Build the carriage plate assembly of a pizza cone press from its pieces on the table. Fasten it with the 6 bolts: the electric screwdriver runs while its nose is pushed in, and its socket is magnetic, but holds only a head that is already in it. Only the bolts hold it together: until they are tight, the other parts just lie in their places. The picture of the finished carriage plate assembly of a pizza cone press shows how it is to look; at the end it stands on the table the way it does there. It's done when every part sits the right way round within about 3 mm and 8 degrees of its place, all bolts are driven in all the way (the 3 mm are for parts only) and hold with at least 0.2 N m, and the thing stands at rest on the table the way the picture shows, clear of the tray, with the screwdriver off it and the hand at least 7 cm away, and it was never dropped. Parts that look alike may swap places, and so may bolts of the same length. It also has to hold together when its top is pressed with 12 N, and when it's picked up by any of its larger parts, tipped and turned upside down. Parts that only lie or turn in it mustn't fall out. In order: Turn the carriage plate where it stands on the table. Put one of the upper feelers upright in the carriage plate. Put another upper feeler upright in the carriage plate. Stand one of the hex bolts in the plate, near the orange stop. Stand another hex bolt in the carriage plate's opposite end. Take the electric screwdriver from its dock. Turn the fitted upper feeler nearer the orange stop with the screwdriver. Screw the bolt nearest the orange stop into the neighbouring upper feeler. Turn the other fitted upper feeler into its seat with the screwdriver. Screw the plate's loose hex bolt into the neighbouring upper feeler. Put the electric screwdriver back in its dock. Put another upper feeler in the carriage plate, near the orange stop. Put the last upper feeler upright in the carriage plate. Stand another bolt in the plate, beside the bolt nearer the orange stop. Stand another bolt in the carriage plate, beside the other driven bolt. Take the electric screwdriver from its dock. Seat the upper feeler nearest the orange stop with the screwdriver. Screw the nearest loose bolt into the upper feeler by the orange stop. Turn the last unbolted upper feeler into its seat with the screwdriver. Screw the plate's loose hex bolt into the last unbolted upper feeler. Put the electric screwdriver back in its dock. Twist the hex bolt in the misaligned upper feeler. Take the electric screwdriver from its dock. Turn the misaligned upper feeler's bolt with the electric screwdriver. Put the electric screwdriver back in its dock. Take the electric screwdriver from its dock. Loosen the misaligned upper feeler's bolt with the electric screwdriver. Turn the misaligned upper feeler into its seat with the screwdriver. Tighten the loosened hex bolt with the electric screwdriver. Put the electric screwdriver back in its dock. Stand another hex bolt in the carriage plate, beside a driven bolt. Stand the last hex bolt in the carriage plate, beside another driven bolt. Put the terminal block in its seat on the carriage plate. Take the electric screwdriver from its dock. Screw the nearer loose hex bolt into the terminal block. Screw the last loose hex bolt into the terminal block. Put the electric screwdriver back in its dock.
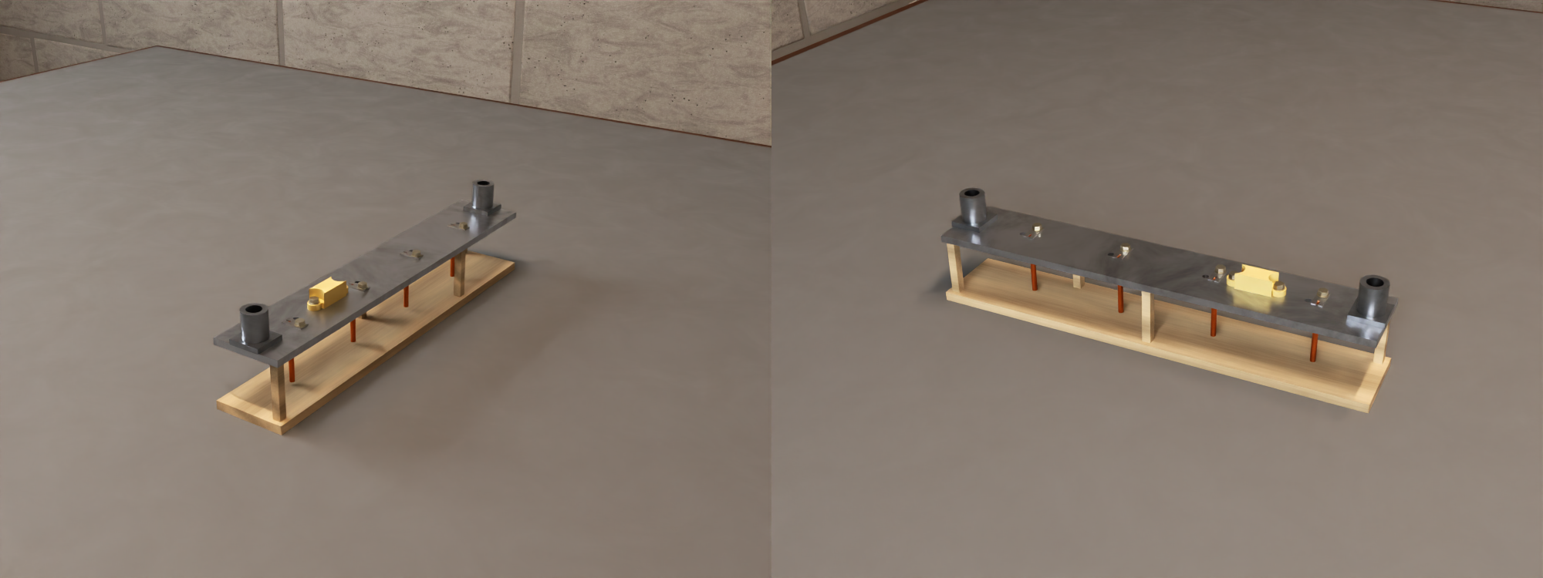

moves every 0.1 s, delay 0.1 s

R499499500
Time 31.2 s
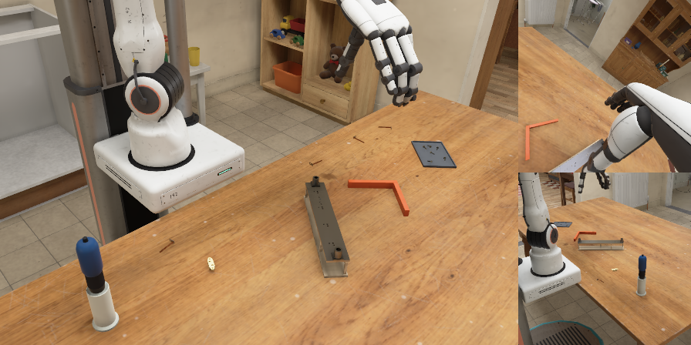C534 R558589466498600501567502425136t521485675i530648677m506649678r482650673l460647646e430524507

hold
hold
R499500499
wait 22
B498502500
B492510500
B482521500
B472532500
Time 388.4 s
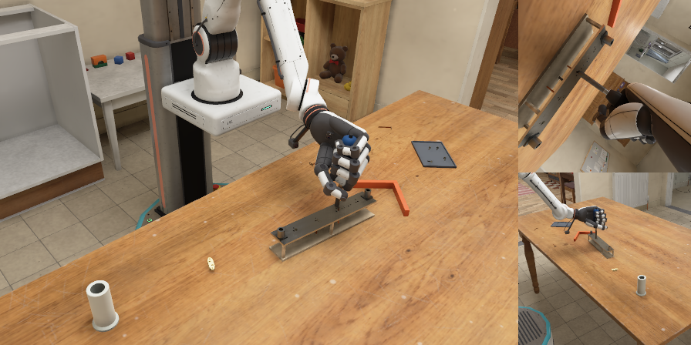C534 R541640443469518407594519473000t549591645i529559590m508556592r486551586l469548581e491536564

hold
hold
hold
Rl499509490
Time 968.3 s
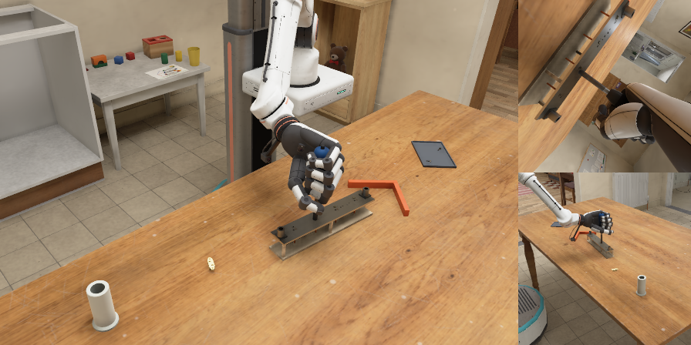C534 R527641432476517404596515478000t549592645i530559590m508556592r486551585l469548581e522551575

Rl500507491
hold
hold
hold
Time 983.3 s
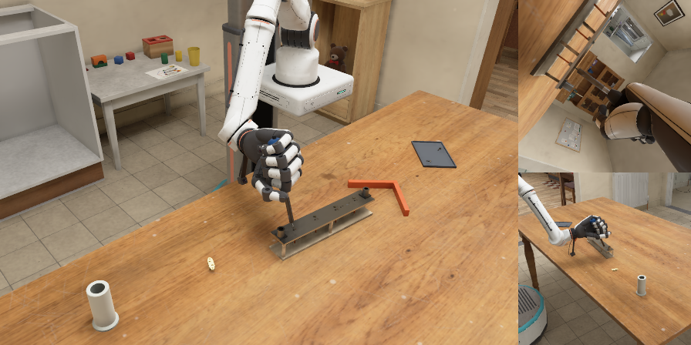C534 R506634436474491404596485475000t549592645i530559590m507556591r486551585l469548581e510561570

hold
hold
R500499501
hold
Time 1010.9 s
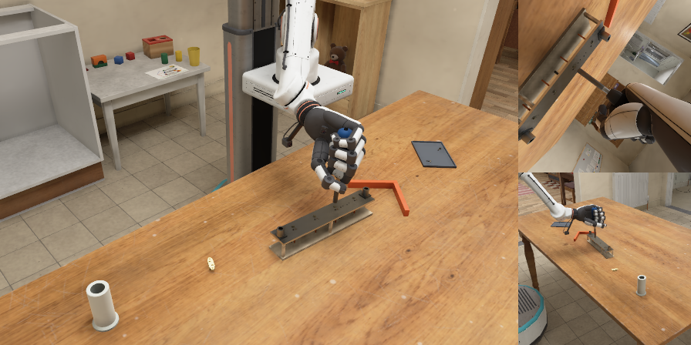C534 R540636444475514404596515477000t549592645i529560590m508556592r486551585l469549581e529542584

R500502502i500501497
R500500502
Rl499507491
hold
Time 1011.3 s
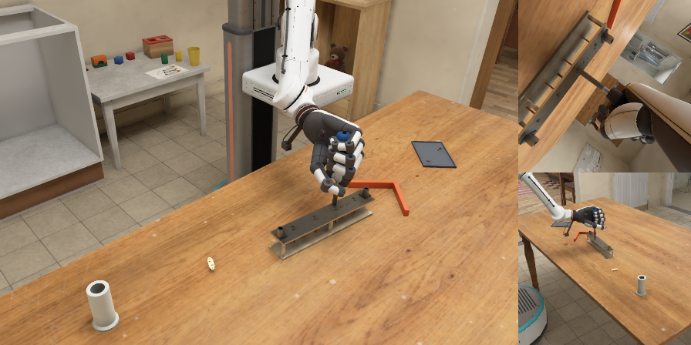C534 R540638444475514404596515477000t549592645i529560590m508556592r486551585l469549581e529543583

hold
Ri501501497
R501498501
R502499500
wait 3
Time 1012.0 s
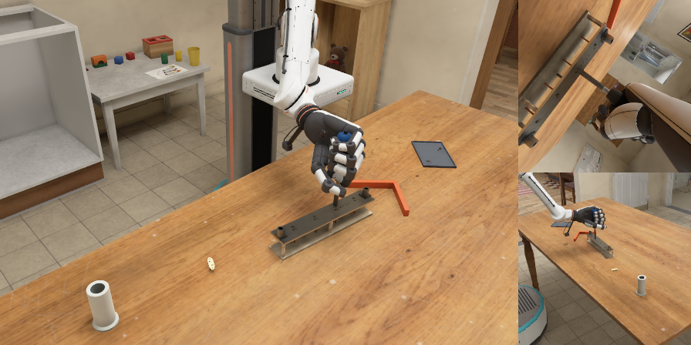C534 R540638444475514404596515477000t549592645i530559590m508556592r486551585l469549581e529543582

hold
Ri500502497
Rr498509493
R500500501500500500500l500507491
R499503500
R499504500i499502498
R498504500
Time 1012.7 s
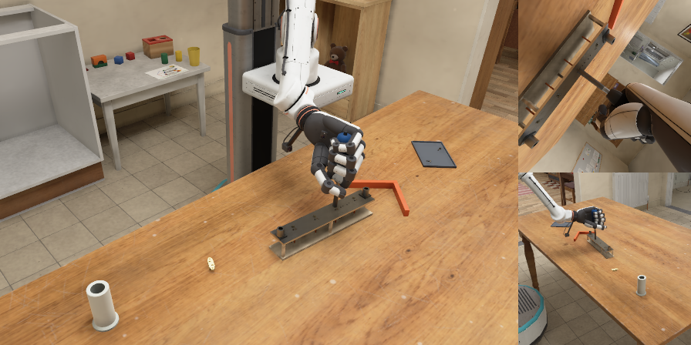C534 R540639444475513404596515477000t549592645i529560590m508556592r486551585l470549581e529544582

R499504500
R499503500
hold
Ri501501497l499507491
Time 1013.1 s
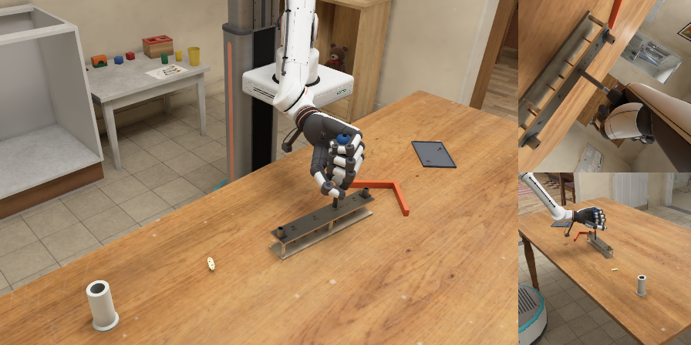C534 R540640444475515404596515477000t549592645i529560590m508556592r486551585l469549581e528544581

R499502500
Rr499509493
R499502501
R499502501
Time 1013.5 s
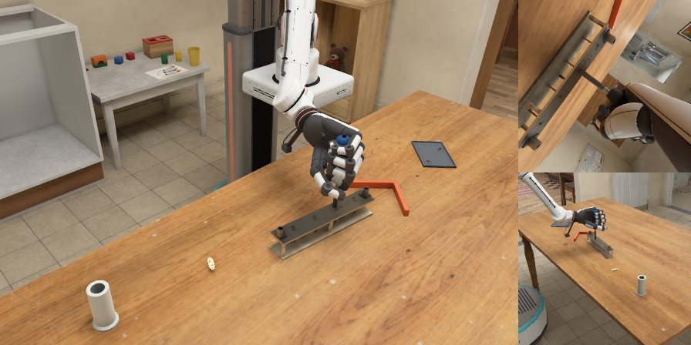C534 R540640443475516404596515477000t549592645i529560590m508556592r486551585l469549581e528544581

R499503502
hold
R500502502m499509494r499509492
R500503501
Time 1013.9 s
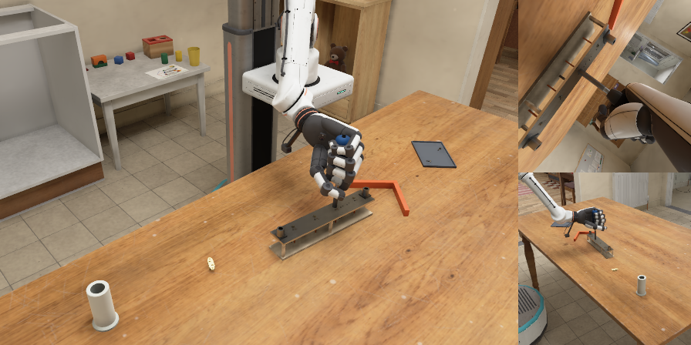C534 R540640444476516404596514478000t549592645i529560590m508556592r486551586l469549581e528545581

hold
R500503501
R500503500
hold
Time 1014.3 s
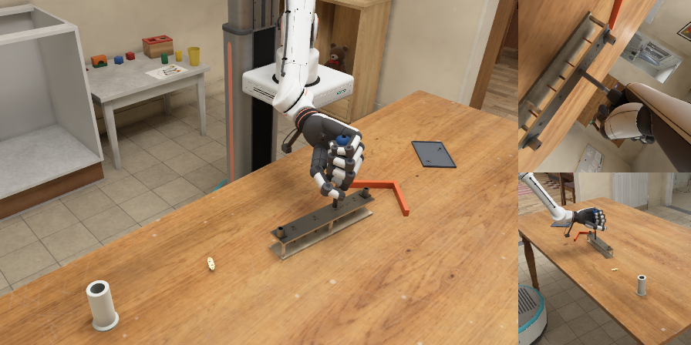C534 R540640444475516404596514477000t549592645i529560590m507556592r486551585l469548581e528545581

hold
R499502502
hold
Ri499501498r499509493
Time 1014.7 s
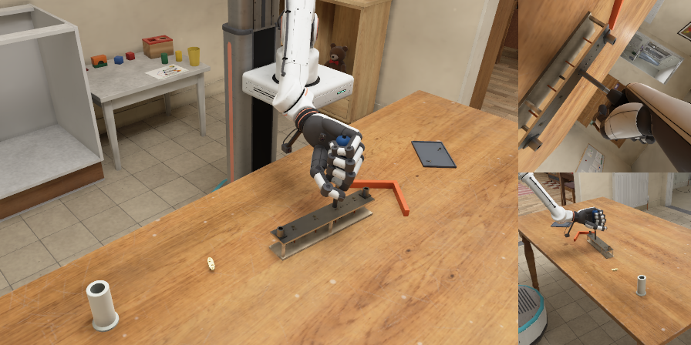C534 R540640443475516404596515477000t549592645i529559590m507556592r486551585l469548581e528545581

R500503501
hold
Rl500507491
Rm500510494
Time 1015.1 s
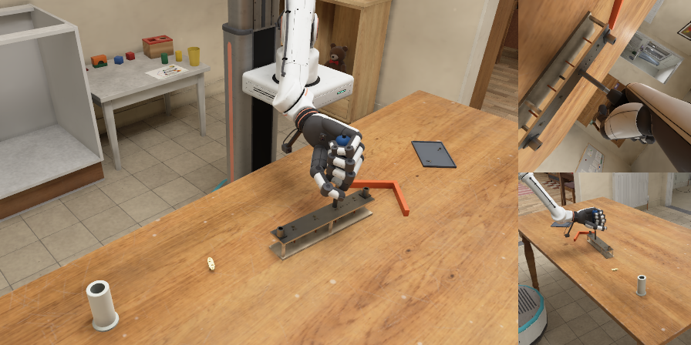C534 R540640443475516404596514477000t549592645i529559590m507556592r486551585l469548581e528545581

Ri501502497
hold
hold
hold
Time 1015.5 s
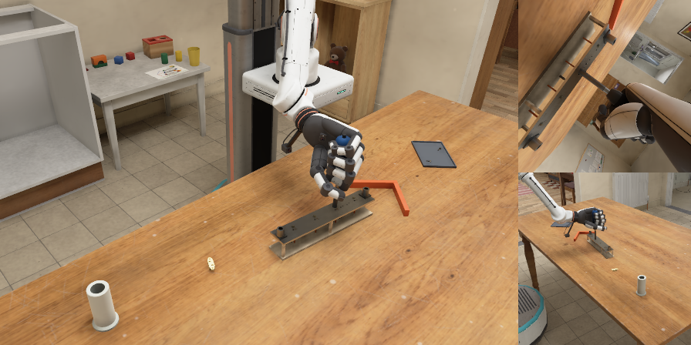C534 R540640443475516404596515477000t549592645i529560590m508556592r486551585l469549581e528545581

Rl500507492
hold
hold
hold
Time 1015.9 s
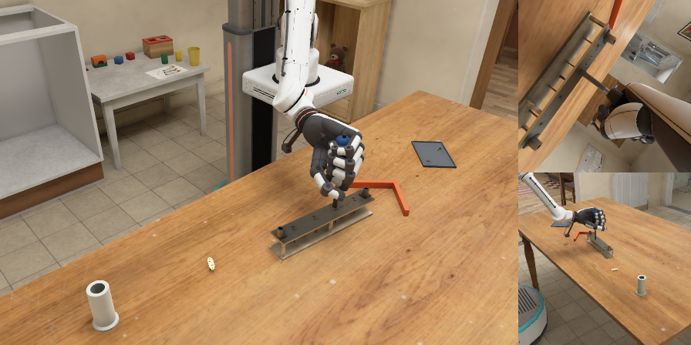C534 R540640443475516404596515477000t549592645i529560590m508556592r486551585l470549581e528545581

Ri500501498
Rl499507492
hold
hold
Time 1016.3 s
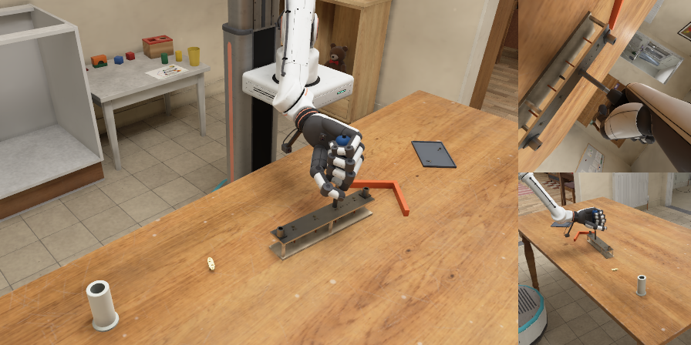C534 R540640443475516404596515477000t549592645i529560590m508556592r486551585l470549581e528545581

hold
hold
hold
hold
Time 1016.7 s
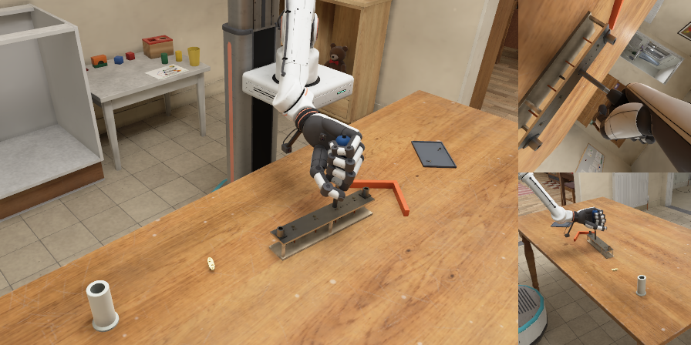C534 R540640443475516404596515477000t549592645i529560590m508556592r486551585l469549581e528545581

hold
hold
hold
hold
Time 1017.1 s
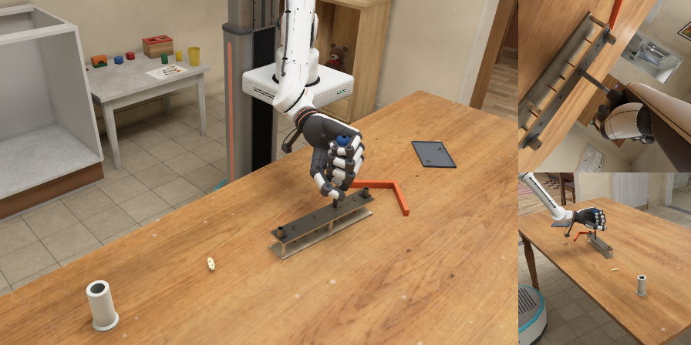C534 R540640443475516404596515477000t549592645i529560590m508556592r486551585l469549581e528545581

hold
Rl500507491
hold
hold
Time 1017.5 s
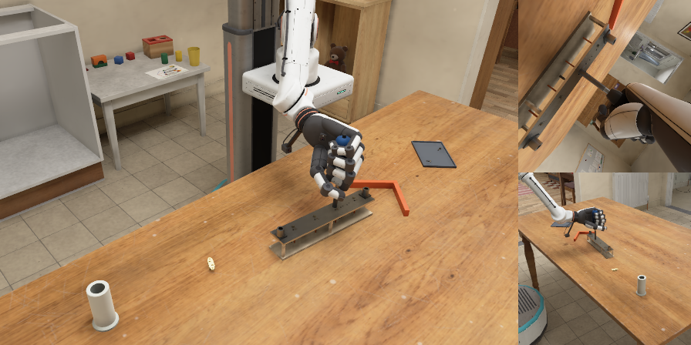C534 R540640443475516404596515477000t549592645i529560590m508556592r486551585l469549581e528545581

hold
hold
hold
hold
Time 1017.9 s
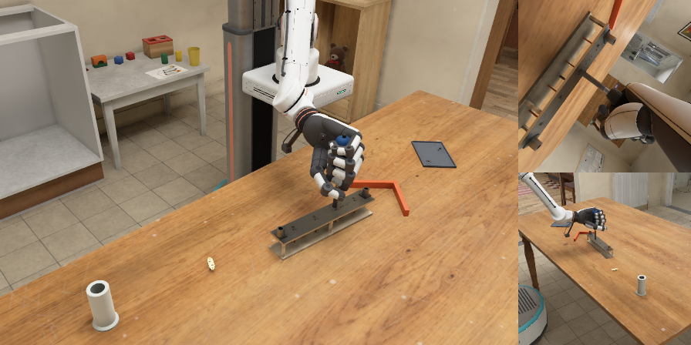C534 R540640443475516404596515477000t549592645i529560590m508556592r486551585l470549581e528545581

hold
Ri499501497l499507491
Rm500509494
hold
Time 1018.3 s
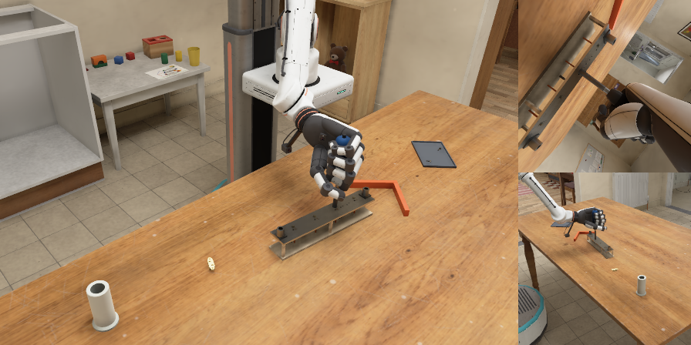C534 R540640443475516404596515477000t549592645i529560590m508556592r486551585l469549581e528545581

R500502501498499501500
R502502501498496501500
R504502500498492501500i500501497
R505503499498489501500
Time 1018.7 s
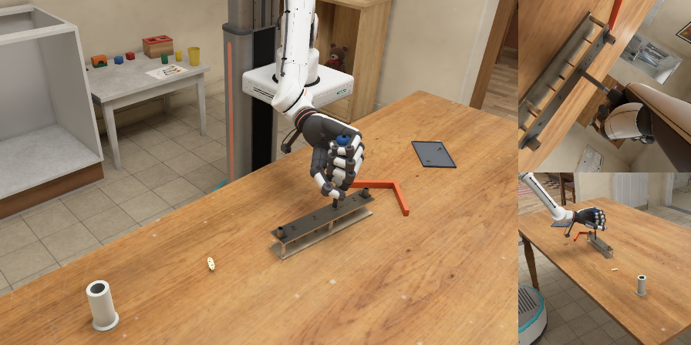C534 R540640443477516404597514480000t549592645i529560590m508556592r486551585l469548581e528545581

R506503498498488501500
R507503499498488501500i501502498
R507503499498488501500
R507503499498488500500
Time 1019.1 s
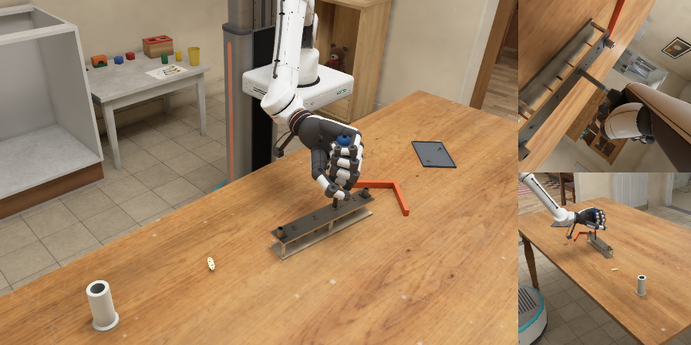C534 R544640443493516401599514495000t549592645i529559590m508556591r486551585l469548581e525547578

R507502500498488500500
R505502500498491500500
hold
R501502501
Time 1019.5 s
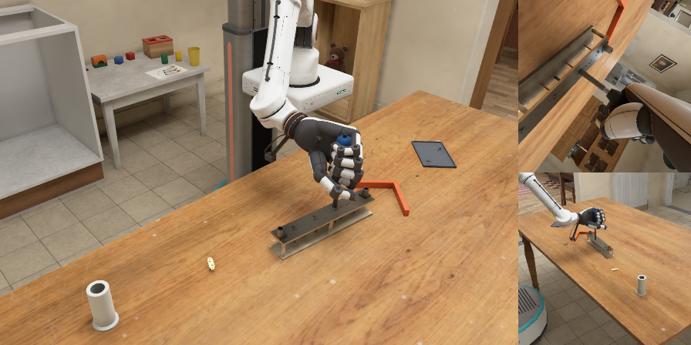C534 R547640443509516402598514511000t549592645i529560590m508556591r486551585l469548581e522551575

hold
hold
hold
Ri500501497r498509494
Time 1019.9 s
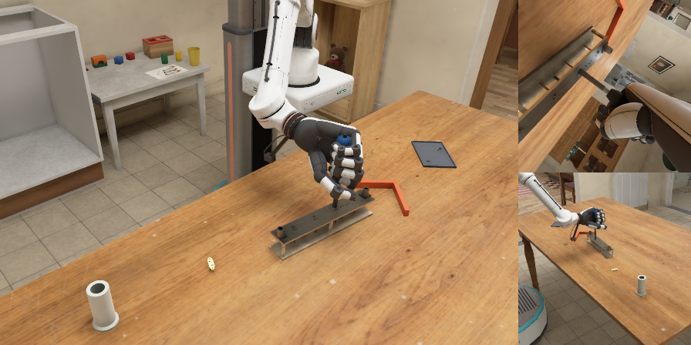C534 R548640443509516402598514512000t549592645i529560590m508556591r486551585l469548581e522551575

Rl500507492
hold
hold
Rr499509493
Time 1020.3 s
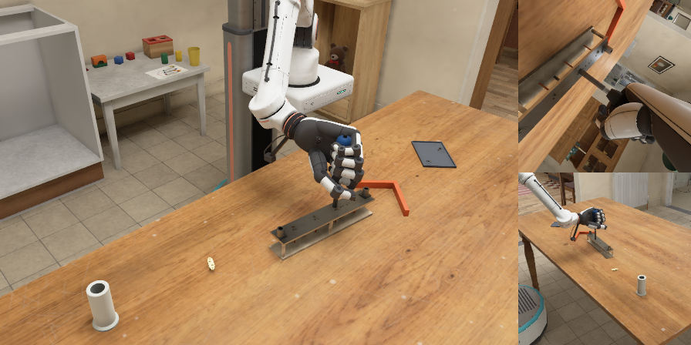C534 R548640443509516402598514512000t549592645i529559590m508556592r486551586l469549581e522551575

hold
hold
Rm499510494
hold
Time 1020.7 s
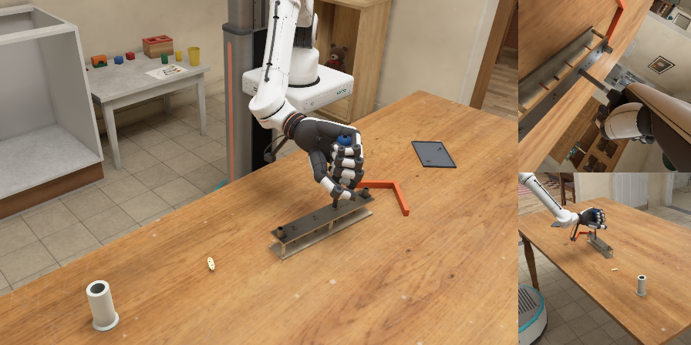C534 R548640443509516402598514512000t549592645i529559590m508556592r486551585l469549581e522551575

hold
hold
hold
hold
